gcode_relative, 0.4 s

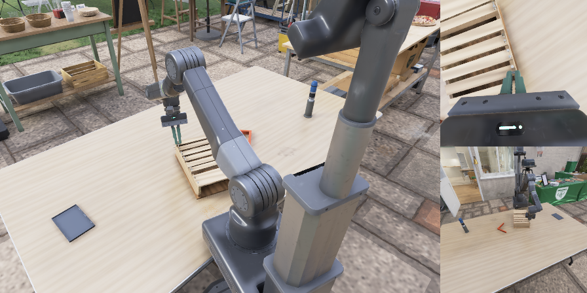R 613 41 870, -46 7 -88, 26 96 -6, 6. Base. Camera -409 348 1645, 71 -36 -61, -45 -89 0

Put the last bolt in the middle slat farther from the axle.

G91 G1 X0.8 Y0.0 Z-6.1 A0.0 B0.0 C0.0 S0.0
